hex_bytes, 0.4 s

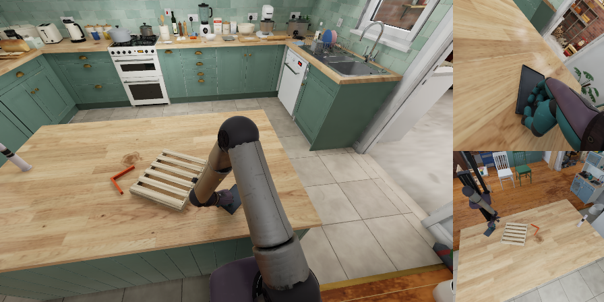R -12 803 433, 3 100 2, 83 -4 56, 2, tips 18 34 107, 18 59 108, 6 43 74, -10 40 66, -22 39 59. Base. Camera 808, 0 71 71, 100 0 0

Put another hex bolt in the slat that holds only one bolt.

8008447F88147EDB74FCF800800800800800800800800800800800800800800800800800800
